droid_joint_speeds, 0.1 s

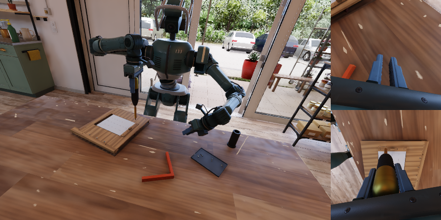R joints 100 26 -82 91 -81 102 -23, 470 -89 269, 0 0 -100, 100 -2 0, 36. L joints 58 43 -57 74 -75 90 -119, 491 194 85, -23 -60 -76, -64 69 -35, 15. Torso joints 345. Base. Camera 1106 177 563, -85 -14 -51, -21 97 8

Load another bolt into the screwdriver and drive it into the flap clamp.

[-0.06, 0.35, -0.02, -0.16, -0.12, 0.02, -0.53, 1.00, 0.40, -0.09, -0.33, -0.33, -0.79, 0.22, -0.96, 0.87, 0.000, 0.000, 0.000, 0.00]
